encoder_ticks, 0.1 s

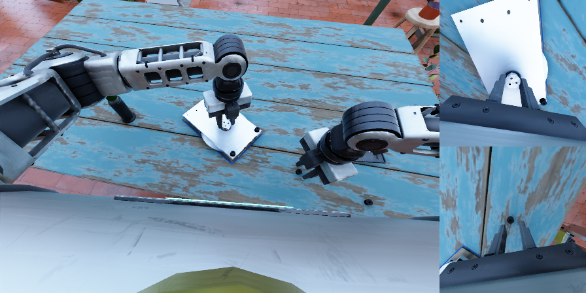R joints 75 66 -105 141 63 -77 -31, 253 -214 807, 0 0 -100, -94 -34 0, 27. L joints 66 16 -83 99 67 -94 -77, 385 5 816, 0 0 -100, 38 -92 0, 30. Torso joints 375. Base. Head 4 64. Camera 102 4 1226, 44 3 -90, 7 -100 0
2901,2796,850,3652,2768,1170,1698,27,2801,2232,1108,3170,2816,981,1168,30,375,0,0,2048,2094,2777

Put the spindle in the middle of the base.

2901,2796,850,3652,2768,1170,1698,27,2800,2232,1107,3168,2813,984,1168,0,375,0,0,2048,2094,2777
